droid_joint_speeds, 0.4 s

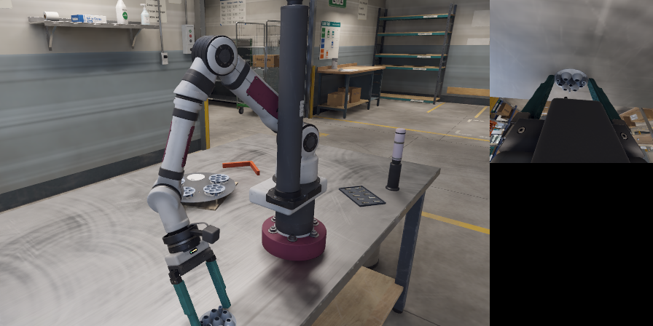R joints -76 43 118 37 42 21, -27 336 17, -45 0 -89, 1 -100 0, 68. Camera -425 704 510, 61 -72 -33, -77 -64 -1

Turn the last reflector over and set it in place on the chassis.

[0.00, 0.00, 0.00, -0.01, 0.01, 0.01, 0.34]
